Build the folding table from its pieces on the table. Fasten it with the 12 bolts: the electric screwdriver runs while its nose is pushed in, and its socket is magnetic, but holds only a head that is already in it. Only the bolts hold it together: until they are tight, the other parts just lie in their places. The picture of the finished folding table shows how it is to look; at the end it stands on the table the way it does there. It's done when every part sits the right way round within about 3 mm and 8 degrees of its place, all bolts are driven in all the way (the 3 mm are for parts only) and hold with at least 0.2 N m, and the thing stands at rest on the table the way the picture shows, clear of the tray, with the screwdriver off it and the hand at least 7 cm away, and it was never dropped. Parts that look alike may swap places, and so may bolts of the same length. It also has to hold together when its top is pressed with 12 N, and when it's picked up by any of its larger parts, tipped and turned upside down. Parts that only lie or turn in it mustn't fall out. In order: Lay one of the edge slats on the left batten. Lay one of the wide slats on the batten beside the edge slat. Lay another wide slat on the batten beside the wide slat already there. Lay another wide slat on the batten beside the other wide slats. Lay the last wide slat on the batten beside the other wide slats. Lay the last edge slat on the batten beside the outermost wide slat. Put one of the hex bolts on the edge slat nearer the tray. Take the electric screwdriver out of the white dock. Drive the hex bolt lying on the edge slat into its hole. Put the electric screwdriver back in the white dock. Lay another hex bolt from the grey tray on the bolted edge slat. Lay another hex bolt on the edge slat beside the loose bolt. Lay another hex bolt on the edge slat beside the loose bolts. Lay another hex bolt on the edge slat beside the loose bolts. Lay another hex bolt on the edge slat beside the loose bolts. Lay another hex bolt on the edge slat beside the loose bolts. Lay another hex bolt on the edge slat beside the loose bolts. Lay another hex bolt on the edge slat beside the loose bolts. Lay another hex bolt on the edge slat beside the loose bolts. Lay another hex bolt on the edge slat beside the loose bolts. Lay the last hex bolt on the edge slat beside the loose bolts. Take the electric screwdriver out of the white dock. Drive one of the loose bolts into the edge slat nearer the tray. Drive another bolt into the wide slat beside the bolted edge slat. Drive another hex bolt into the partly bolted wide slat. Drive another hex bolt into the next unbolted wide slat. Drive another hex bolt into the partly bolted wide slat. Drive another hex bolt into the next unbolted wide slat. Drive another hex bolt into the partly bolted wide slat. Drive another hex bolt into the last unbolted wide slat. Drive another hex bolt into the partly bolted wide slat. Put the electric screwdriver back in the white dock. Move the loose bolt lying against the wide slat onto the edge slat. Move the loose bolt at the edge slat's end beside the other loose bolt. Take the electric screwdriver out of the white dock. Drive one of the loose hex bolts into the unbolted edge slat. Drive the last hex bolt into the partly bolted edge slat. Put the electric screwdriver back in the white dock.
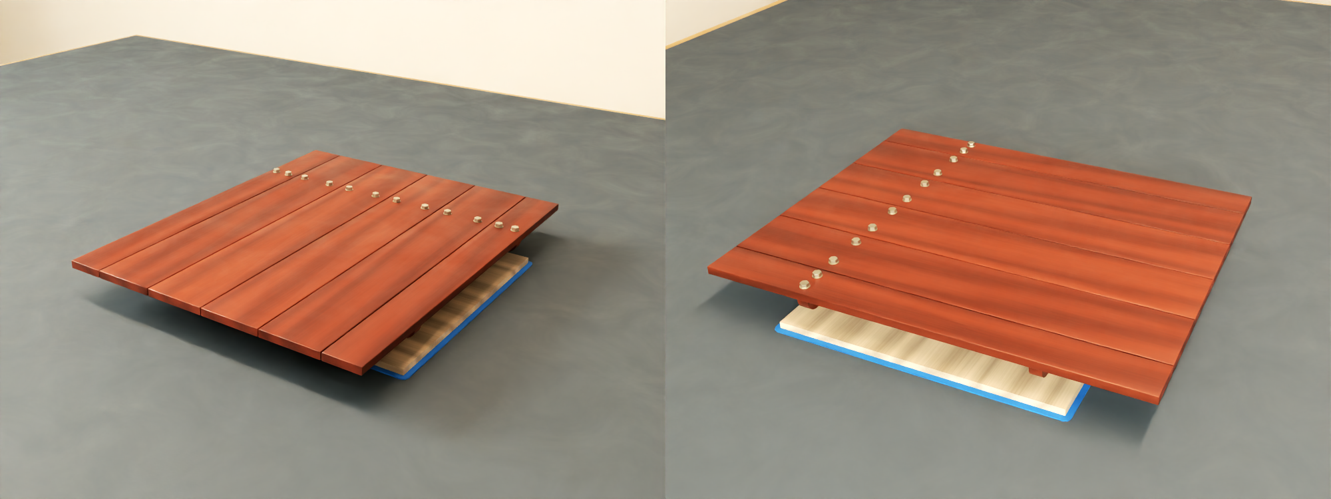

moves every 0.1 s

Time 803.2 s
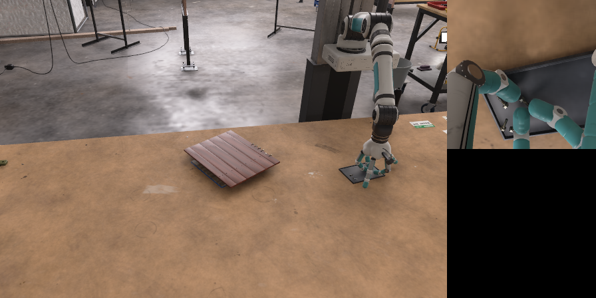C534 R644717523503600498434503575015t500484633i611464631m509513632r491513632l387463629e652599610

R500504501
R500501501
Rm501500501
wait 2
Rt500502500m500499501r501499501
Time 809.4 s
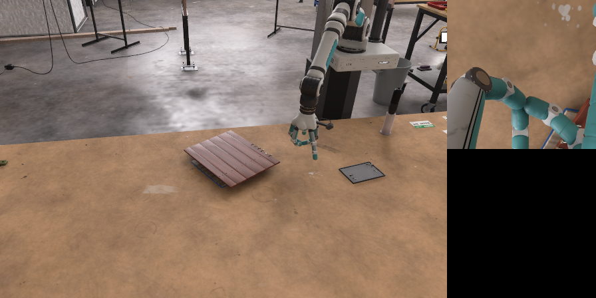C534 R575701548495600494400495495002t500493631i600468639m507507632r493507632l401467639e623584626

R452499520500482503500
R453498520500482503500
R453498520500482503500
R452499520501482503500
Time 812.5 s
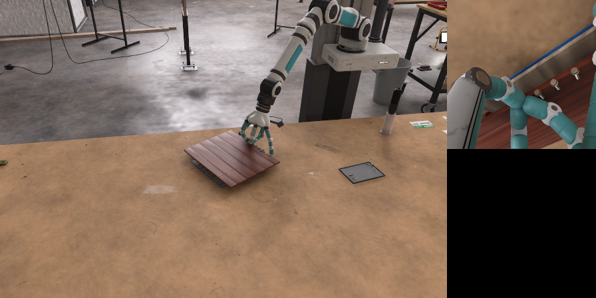C534 R527710566469591474428459443000t500492632i600468639m507505631r494504631l401467639e603590638

Rt500503498i499500501
Ri497501502r505501500l502501502
Rt500504497i495501503m495500499r505501499l504502503
Rt500503498i494502504r505501500l505502503
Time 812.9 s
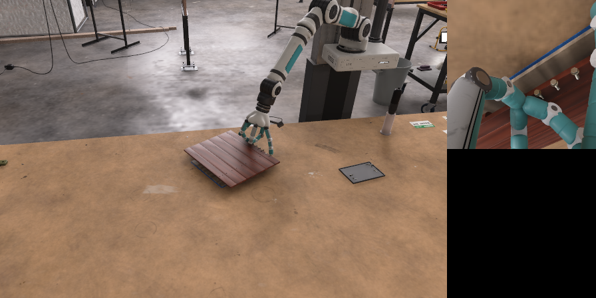C534 R527710566469591474428459443000t500493631i597468641m507505631r494504630l402468641e603590638

Rt500502499i495502503m496501500r504502500l503501502
Rt500501500i499500501m498501500r502501500l500499500
R498501498t500501500i503499498m499500500r501500500l498499499
Rt500499500m500501500r500501500
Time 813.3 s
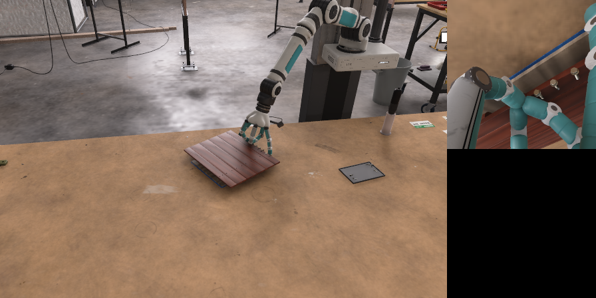C534 R527710565469591474428459443000t500492631i595469643m507505630r493504630l404468642e603590638

R497501498m501501500
hold
Rr500502502
R499500500t500498499m503506502r497506502
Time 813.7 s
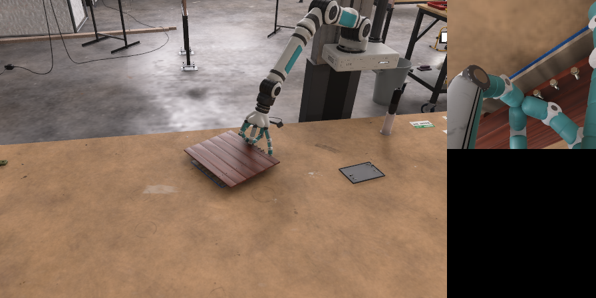C534 R526711565469591474428459443001t500490631i597469641m507504629r493503629l403468642e603590637

Rt500493500i506498496m505511503r495511503l494498496
R500498500t500491501i511497493m505513504r495513504l490497493
R501495501t500493501i511496492m504511504r496511504l490497492
R501491502t500498501i509497493m502505502r498507503l491498493
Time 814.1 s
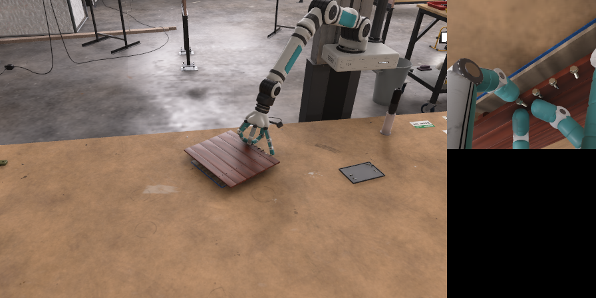C534 R526710565469591474428459443022t500481632i607465634m512516632r489515632l395466636e603590638

R499487502t500501501m499499501r500500501l493498494
R497486502m498497500r501497500
R495487501t500501500i503499497l498499498
R496489501l497499497
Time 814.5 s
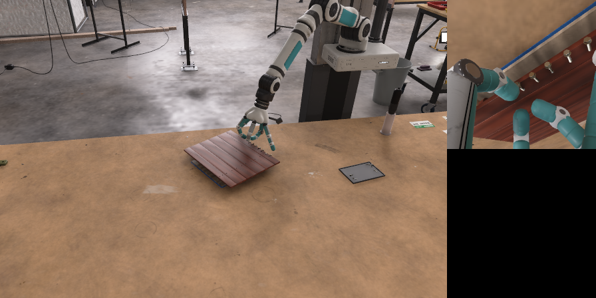C534 R525705565469591474428459443020t500482633i611464631m511515633r489515633l390464631e603587639

R498493501l497499497
Ri503499497
hold
hold
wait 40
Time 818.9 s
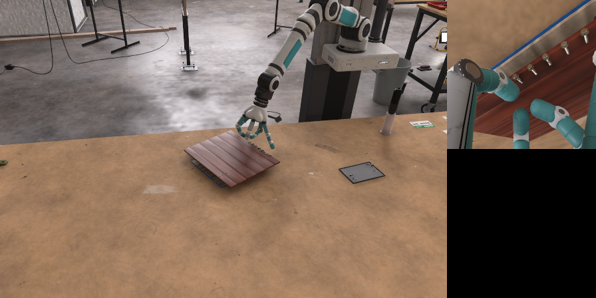C534 R524704565469591474428459443019t500483632i612464630m510515633r489514633l388464630e603587639

R502495500501499501500t500496500m502503500r498503500
R504488499501497501500t500493500m504505500r496506500
R513486495504490501500t500490500m506508500r494508500
R526491490509480502500t500489500m507509500r494509500
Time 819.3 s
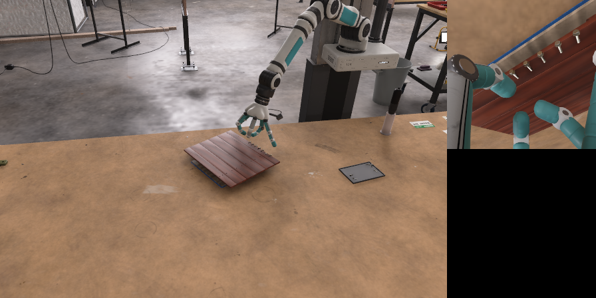C534 R526701564469592474433460438032t500476632i612464630m514519633r486519632l388464630e605584639

R536496485512473502500t500489504m507509504r494509504
R541499482512470502500m505507505r495507505
R542500482512468502500
R541500482512467502500
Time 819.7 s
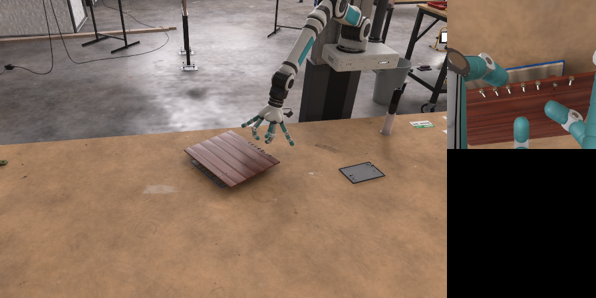C534 R543700557476595479468472410054t500465636i612464630m520528637r480528637l388464630e611582635

R540499482512467501500t500499501
R540500482511467500500
R540500482510467500500
R540499483509467500500
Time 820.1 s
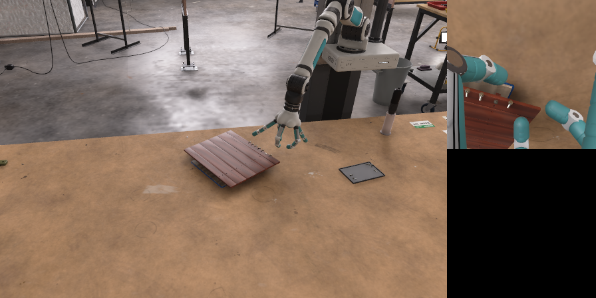C534 R560701549483597485516488402055t500464637i612464630m521529637r479529637l388464630e618583629

R541499484508467499500
R541498484508467498500
R540498483508466498500
R541499482507466498500
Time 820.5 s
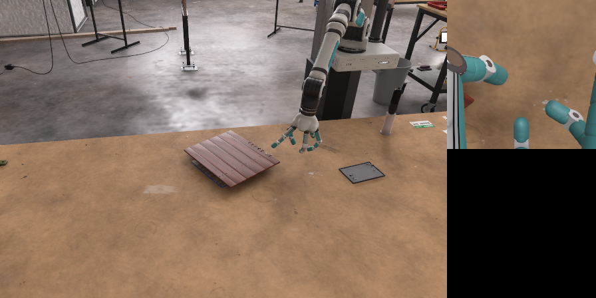C534 R577701542491599491561498421055t500464637i612464630m521529637r479529637l388464630e624585625

R541499482506466497500
R541498483505466496500
R540497483504466496500
R541498482504466496500
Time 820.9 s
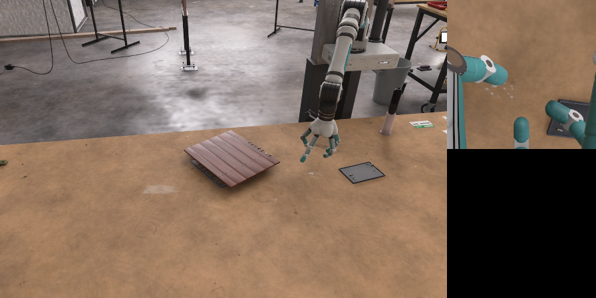C534 R595700534499600496592500460055t500464637i612464630m521529637r479529637l388464630e630589620

R541499482504466495500
R540499482503466495500
R540499483502466494500
R541499483501466494500
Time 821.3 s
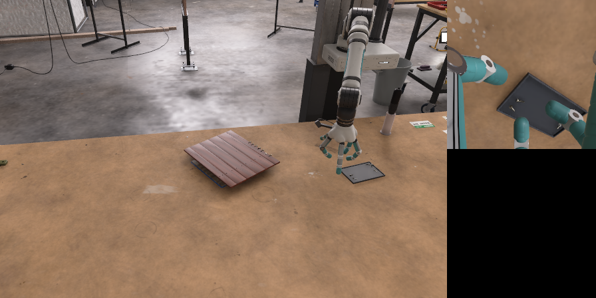C534 R613700527506600502599494510055t500464637i612464630m521529637r479529637l388464630e637596614

R538503484500468494500
R533510486500472494500
R523517492500480495500
R510520497500491497500
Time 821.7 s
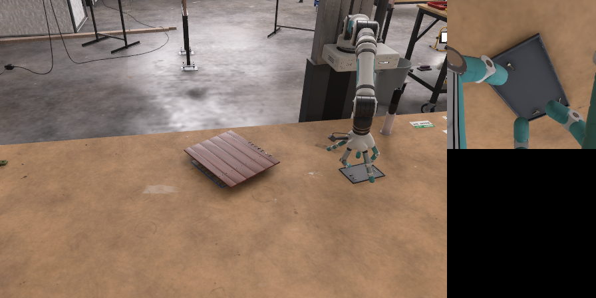C534 R627705521512599507587486548055t500464637i612464630m521529637r479529637l388464630e641607610

R501515500
R499507501
R499500501499500500500
R500499501
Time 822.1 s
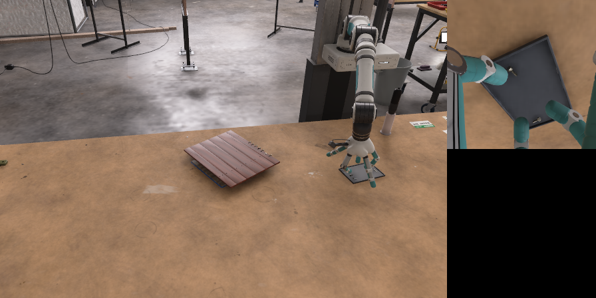C534 R627709520513599507585485550055t500464637i612464630m521529637r479529637l388464630e641611610

hold
hold
R500500501
R499506501
R499511501
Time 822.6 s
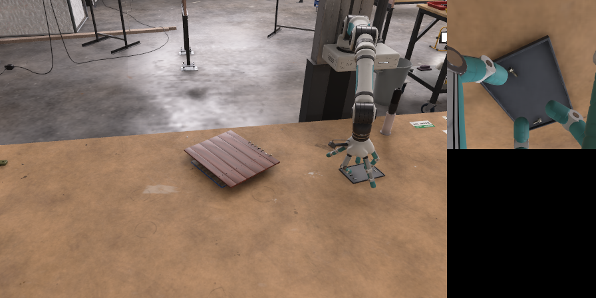C534 R627710520513599507585486550055t500464637i612464630m521529637r479529637l388464630e641612609

R499510502
R500505501
R500502501
R501502501
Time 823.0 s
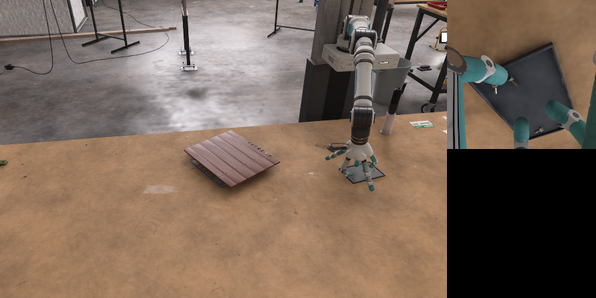C534 R627713520513599507585485550055t500464637i612464630m521529637r479529637l388464630e641615609

hold
R500500501
R500500502
R501500502
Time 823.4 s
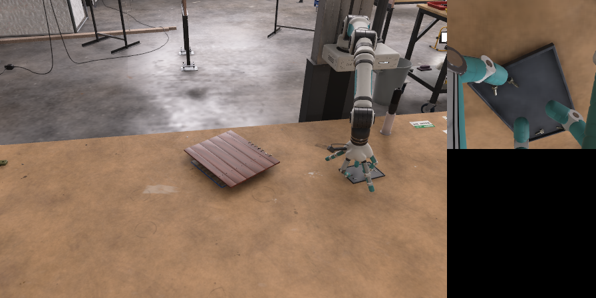C534 R627714521513599507585485550055t500464637i612464630m521529637r479529637l388464630e641615609

R502500502
R503500502
R503500503
R503500503
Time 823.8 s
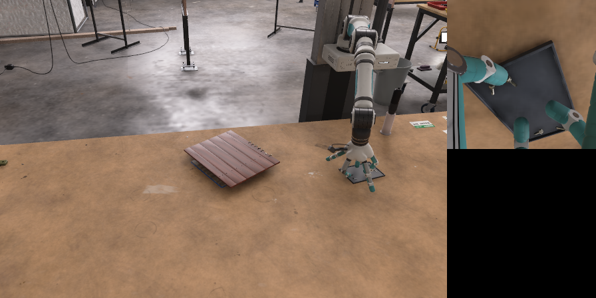C534 R628715521513599507585486550055t500464637i612464630m521529637r479529637l388464630e641614609

R504500504
R505500504
R506500504
R506500504
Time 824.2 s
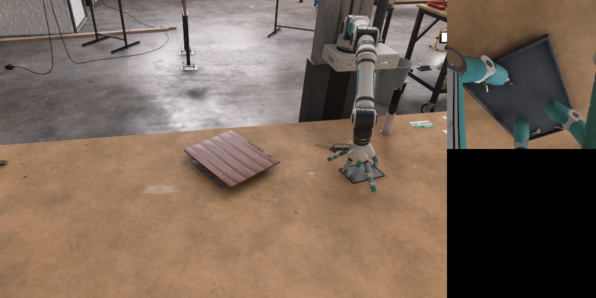C534 R630715522513599507585486550055t500464637i612464630m521529637r479529637l388464630e642612609

R506499505
R506499505
R506499504
R506499504
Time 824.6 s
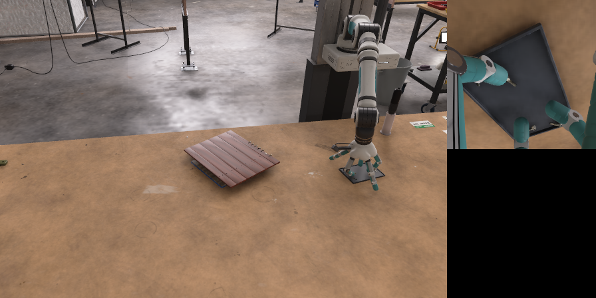C534 R632715524513599507585486550055t500464637i612464630m521529637r479529637l388464630e643608610

R506499504
R506498504
R506498505
R505496504
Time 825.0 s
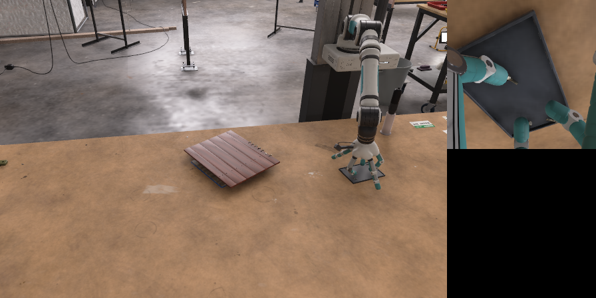C534 R635715525513599507585486550055t500464637i612464630m521529637r479529637l388464630e645605610

R502491502
R497484500500500501500t500498502m502502502r498502502
R489477500499500502500t500495506m504505506r496505506
R481471499498500504500t500494508m504506508r496506508
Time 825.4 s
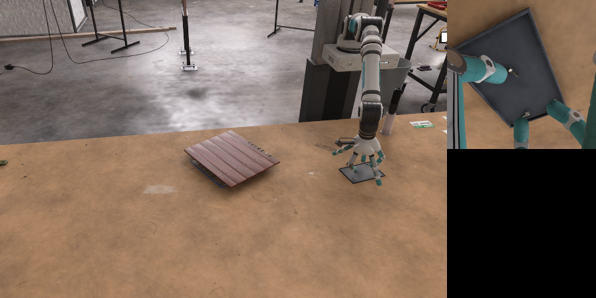C534 R633709525511599506586487550061t500462640i612464630m523531640r477531640l388464630e645601611

R471470498496500506500m503504505
R468474497496500507500t500498502
R473481497497500506500
R482487498498500505500
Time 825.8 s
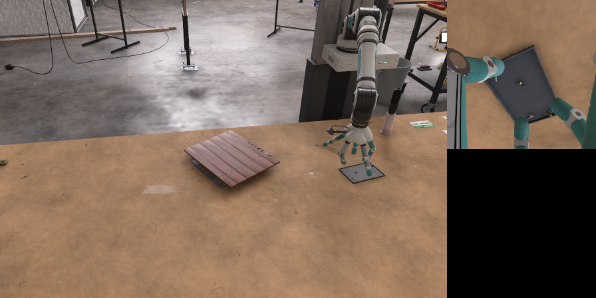C534 R621699524503600501586497550070t500457645i612464630m525535645r474535646l388464630e642595614

R491493499
hold
hold
hold
hold
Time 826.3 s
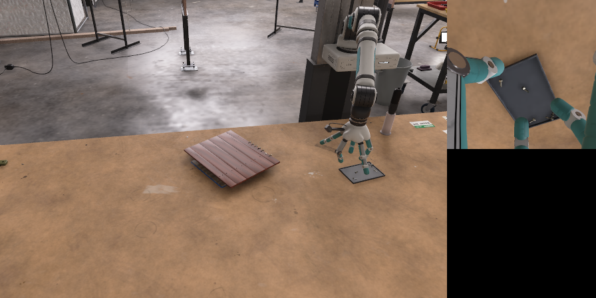C534 R619698523500600500586500550070t500457645i612464630m525535645r475535646l388464630e641594614

hold
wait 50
R502500501t500502498i501500499m498498498r501498498l499500499
R506506501499497500500t500505494m497495494r503496494
R512513500499495500500t500506492m496494492r504495492
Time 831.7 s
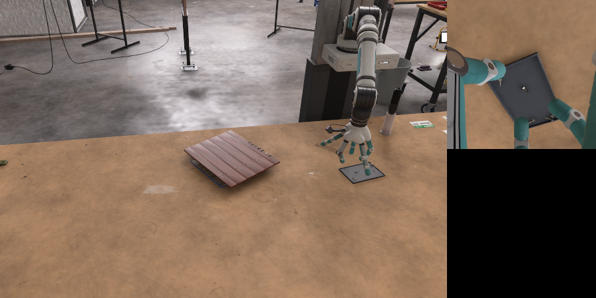C534 R620699523500600499585500553061t500461641i611464631m523531641r477532642l389464631e642594614

R518521499499492501500t500508490m495494490r505494490l498499498
R522526498499491501500r505493492
R520523499499492501500t500507496m497495496r506492495
R514516500499494501500t500507499m498496499r504495498
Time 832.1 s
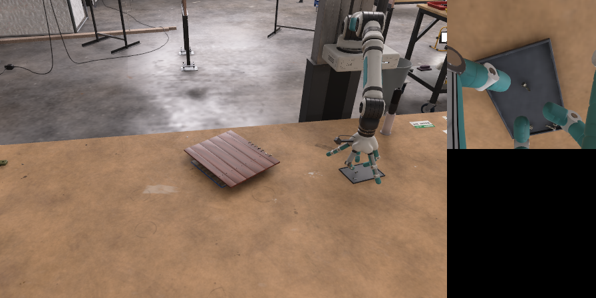C534 R629710522499600499578502562043t500470633i611464631m518525633r483523633l388463630e646598612

R507506501t500506500m497496500r502497500
R502501501t500504500m497496500r502497500
Rt500503500m497496500
Rt500497500i501500499m497496498r503496498l501500501
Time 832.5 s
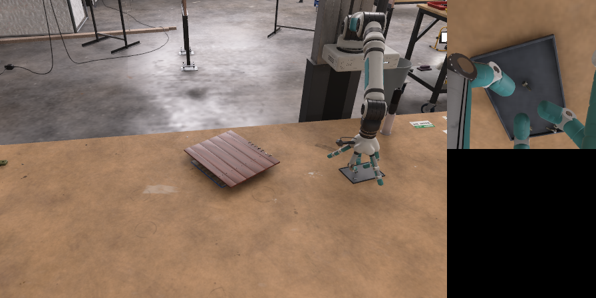C534 R630711522499600498577502563033t500476633i611464631m515520633r486520632l388463630e646598611

Rt500508493i498500501m491488493r509487493l503501503
Rt500515488i496501503m488484488r512483488l506502505
Rt500517487i495502504m489485488r511484488l507503506
Rt500511494i496501503m492490493r508490493l506502505
